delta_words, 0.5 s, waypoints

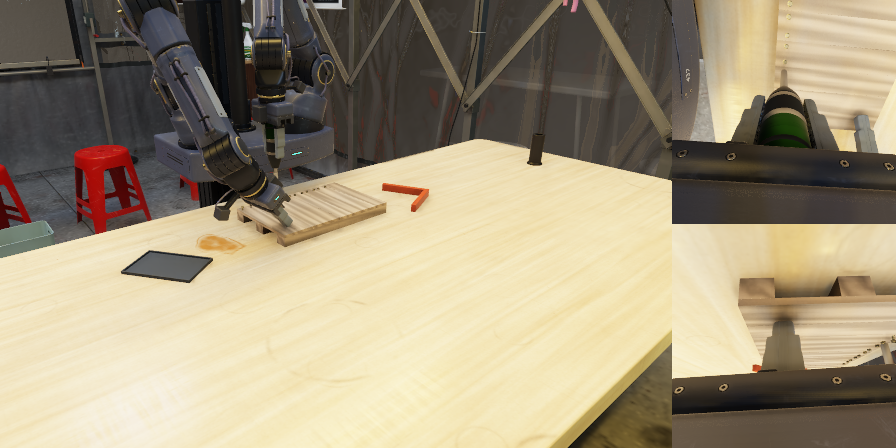R -113 434 1025, 44 79 44, -71 0 70, 0. L -151 321 1190, 0 100 0, 64 0 -77, 38. Base. Camera 477, 0 40 92, 100 0 0

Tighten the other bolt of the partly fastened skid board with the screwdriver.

R left 1 down 4 tipleft 1 open 1 L left 16 up 9 near 13 tipaway 0 close 10 B500499500
